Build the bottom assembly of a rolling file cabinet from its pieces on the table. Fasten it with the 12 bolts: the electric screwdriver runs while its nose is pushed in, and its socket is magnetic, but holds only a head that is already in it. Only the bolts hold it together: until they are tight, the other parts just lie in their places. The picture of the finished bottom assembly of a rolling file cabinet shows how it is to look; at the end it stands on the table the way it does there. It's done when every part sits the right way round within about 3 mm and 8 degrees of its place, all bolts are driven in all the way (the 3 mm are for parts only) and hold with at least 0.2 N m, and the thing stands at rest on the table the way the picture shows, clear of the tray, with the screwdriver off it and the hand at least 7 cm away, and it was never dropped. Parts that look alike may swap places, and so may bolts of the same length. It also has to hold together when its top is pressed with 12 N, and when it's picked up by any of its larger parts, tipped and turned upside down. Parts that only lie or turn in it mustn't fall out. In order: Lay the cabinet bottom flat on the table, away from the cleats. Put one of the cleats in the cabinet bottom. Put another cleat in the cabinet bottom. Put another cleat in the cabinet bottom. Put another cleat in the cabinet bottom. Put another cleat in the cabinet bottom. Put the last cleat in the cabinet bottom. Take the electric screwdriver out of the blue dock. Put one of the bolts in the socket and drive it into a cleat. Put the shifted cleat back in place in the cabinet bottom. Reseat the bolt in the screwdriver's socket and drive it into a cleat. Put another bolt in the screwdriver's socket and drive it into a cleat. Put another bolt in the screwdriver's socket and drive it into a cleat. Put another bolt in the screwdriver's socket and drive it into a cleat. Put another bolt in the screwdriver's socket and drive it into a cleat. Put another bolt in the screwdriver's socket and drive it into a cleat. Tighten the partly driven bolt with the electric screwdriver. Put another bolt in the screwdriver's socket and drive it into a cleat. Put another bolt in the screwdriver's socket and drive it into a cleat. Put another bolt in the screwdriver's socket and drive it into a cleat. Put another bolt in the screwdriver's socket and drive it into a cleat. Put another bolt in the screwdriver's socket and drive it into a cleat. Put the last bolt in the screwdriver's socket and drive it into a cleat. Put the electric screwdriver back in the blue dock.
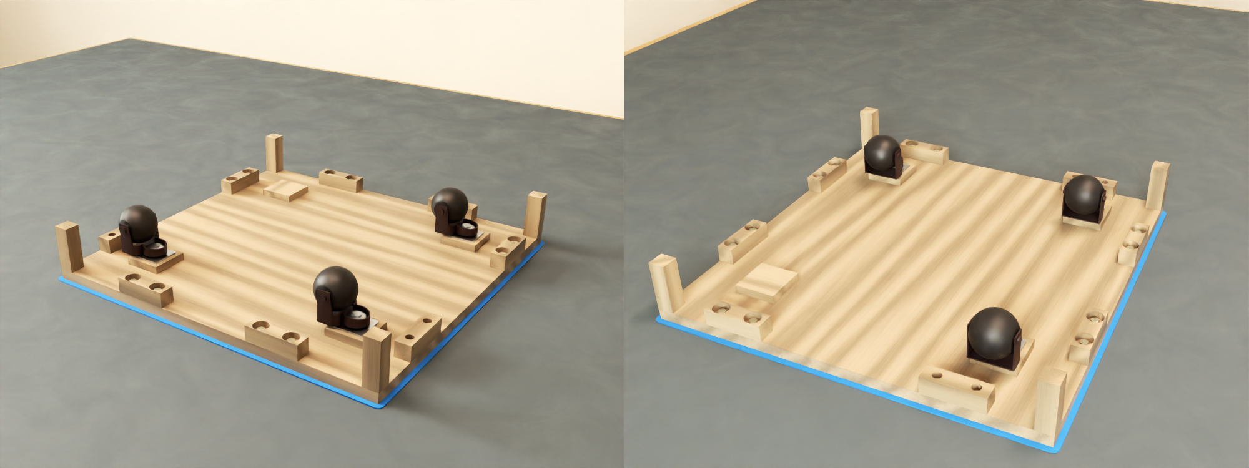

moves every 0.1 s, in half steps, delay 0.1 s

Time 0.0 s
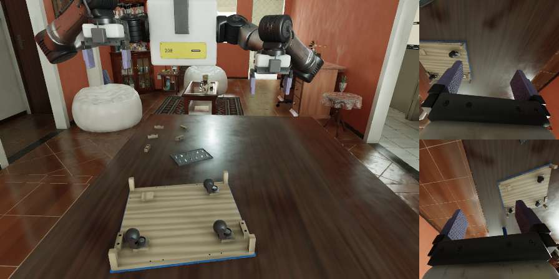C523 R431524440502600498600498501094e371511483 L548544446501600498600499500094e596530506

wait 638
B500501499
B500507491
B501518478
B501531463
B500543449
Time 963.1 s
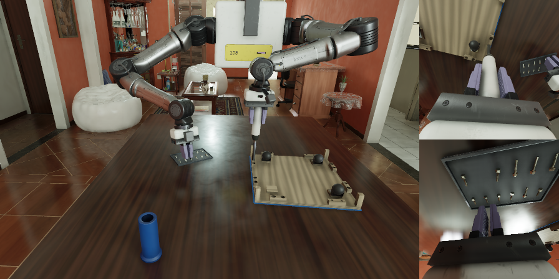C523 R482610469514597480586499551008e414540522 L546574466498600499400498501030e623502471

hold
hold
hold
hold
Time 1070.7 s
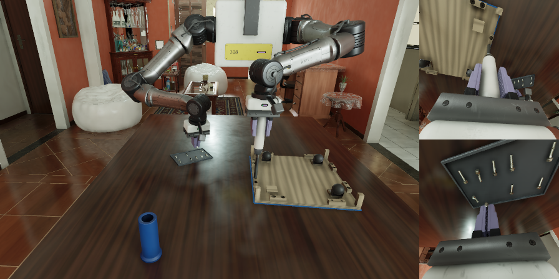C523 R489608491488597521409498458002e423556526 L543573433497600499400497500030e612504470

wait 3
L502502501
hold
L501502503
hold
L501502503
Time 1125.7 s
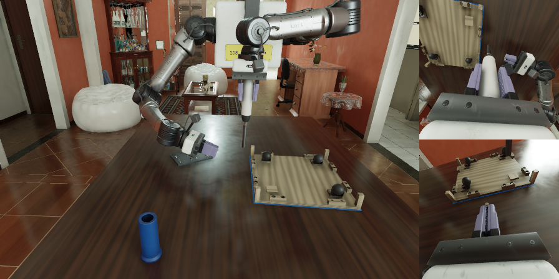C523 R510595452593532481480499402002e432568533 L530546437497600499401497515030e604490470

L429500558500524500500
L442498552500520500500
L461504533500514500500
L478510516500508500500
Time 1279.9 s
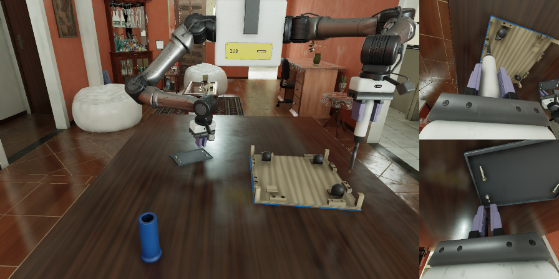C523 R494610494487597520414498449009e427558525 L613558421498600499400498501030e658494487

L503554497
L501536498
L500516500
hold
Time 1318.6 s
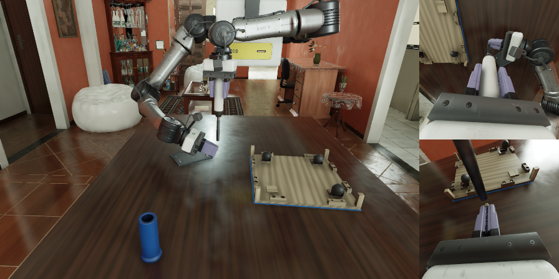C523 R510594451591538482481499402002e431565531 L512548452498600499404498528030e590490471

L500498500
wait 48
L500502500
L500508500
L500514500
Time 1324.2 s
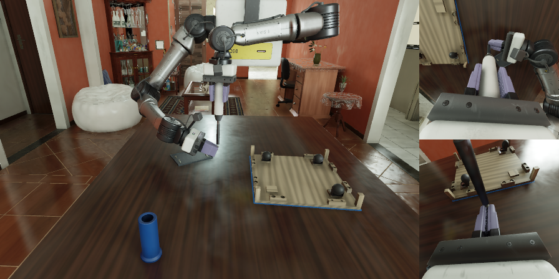C523 R510594451591538482481499402002e431565531 L512552452498600499404498528030e590493471

hold
hold
hold
L500498500
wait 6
L500502500
L500504500
L500504500
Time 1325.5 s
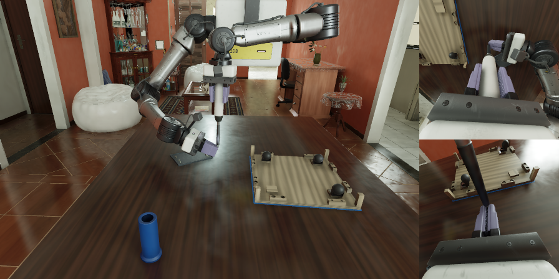C523 R510594451591538482481499402002e431565531 L512552452498600499404498528030e590493471

L501502498
R501500498500496500500 L501502498
R501500498500492500500
R500500500500490500500
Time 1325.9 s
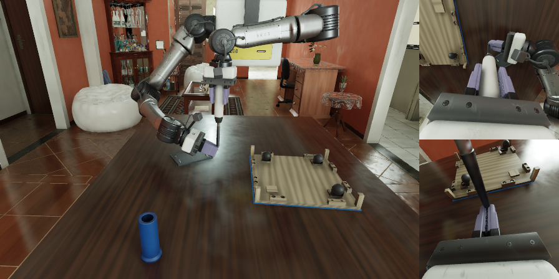C523 R510594451591538483483499402002e431565531 L512553452497600500404498528030e590494470

R500500500500492500500
R499500502500500500500
R499500502500508500500
R499500502500512500500
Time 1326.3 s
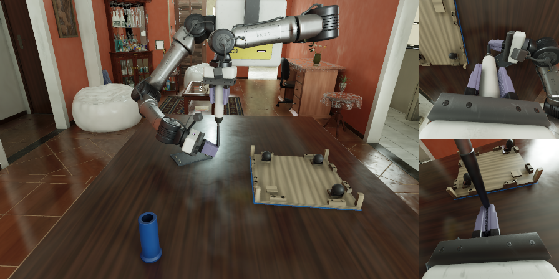C523 R510594451591538486485499401002e432565529 L512553452498600500404498528030e590494470

R498500499500514500500 L500498500497500501500
R498500499500514500500
R500498500500510500500
R500500500500502500500
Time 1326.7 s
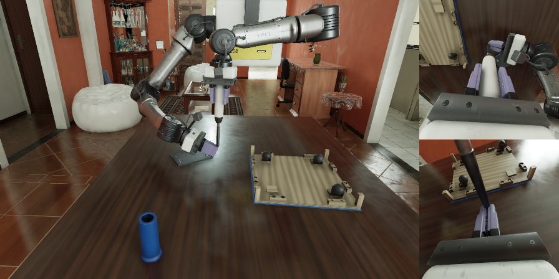C523 R510594451590538477476499403002e431565532 L512553452497600499404497528030e590494470

R500500500500494500500
R498500499500492500500
R500498500500492500500
R500500500500494500500
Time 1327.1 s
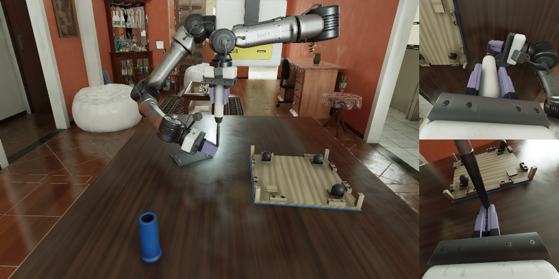C523 R509594451590538480479499402002e431565532 L512553452497600499404497528030e590494470

hold
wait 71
R500500500500500500514
R500500500500500500508
hold
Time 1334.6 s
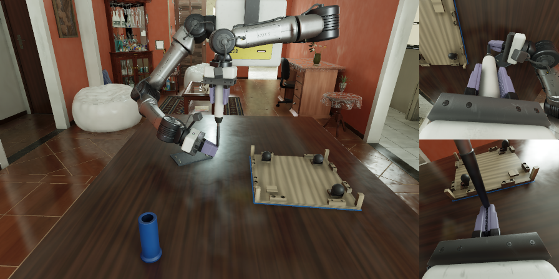C523 R509594451591538482481499402002e431565531 L512553452497600499404497528029e590494470

hold
R497500501
R482498504
R463496508499496502500
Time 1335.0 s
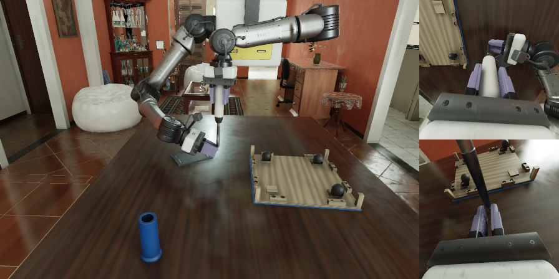C523 R509595451591538482481499402009e431565531 L512553452497600499404498528029e590493470

R452496511500484513500
R451496513500470525500 L500498500
R457496513499458534500 L516496508500498500500
R461496514498450537500 L538496519500494500500e539486497
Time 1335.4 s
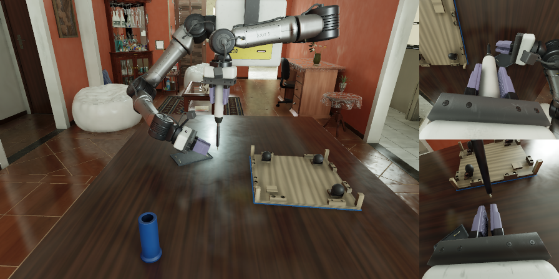C523 R501594454588546491491498400009e426560530 L512553452497600499404497528029e590493470

R466498514495448540500e493458447 L562496536502490501500
R468500514492448542500 L578498550503486499500
R468498512488450540500 L588498558501484498500
R468502512485450537500 L589502560500484500500
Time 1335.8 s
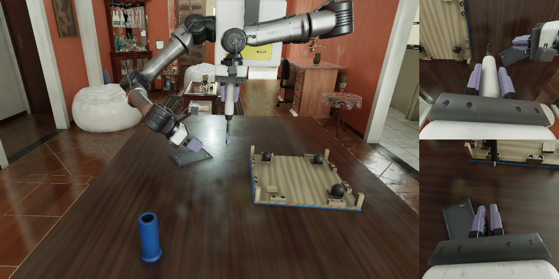C523 R494593457571568517527496404009e424551520 L523553459497600499402497522030e602490470

R470502513481448536500 L589498562502486501500
R472504514478448535500 L589498560503486499500
R474504514474450531500 L590500557501484498500
R473504516473450529500 L590504552501484498500
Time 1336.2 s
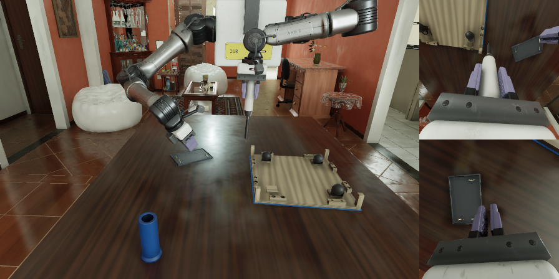C523 R488594460542586528560496420009e424546514 L541553471497600499401497511029e621489471

R473504516471450528500 L578512544500488500500e571498520
R476506515468450525500 L560522534500490500500
R476506513466450520500 L537540521
R476508515464450517500 L515558512503496499500
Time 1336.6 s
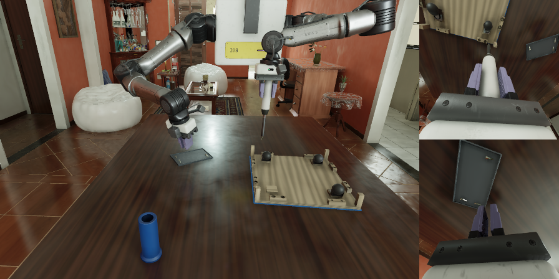C523 R483595464515597518585496447009e421541514 L557555480497600498400497502029e635488475

R477506517461450514500 L502560505
R479506518461450510500 L498552499
R481508517462450506500 L498532499
R483512519461450503500
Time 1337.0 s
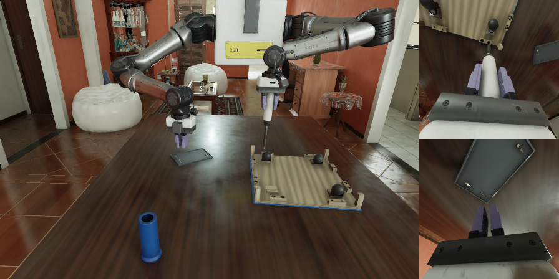C523 R478597468503600494598496482009e415538520 L559567482498600499400498500029e636496475

R481516523460450499500
R481518525461450497500
R481520523466456495500 L500498500
R485522518472464495500
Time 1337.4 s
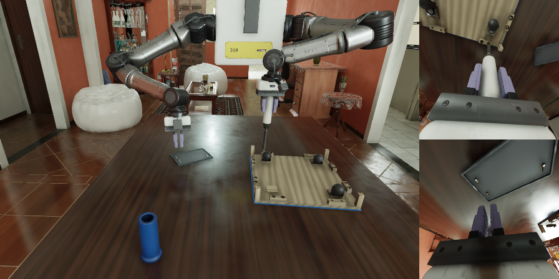C523 R474601472509594468598497519009e408534531 L559569482498600499400498500029e636497475

R490530509482480496500
R495538502492492497500
R500530500
hold
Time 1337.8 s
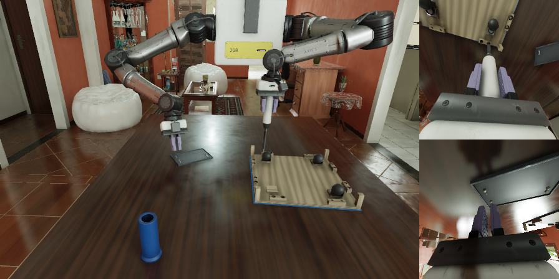C523 R471607475517589458593499536009e405533537 L559569482498600499400498500029e636497475

hold
hold
hold
hold
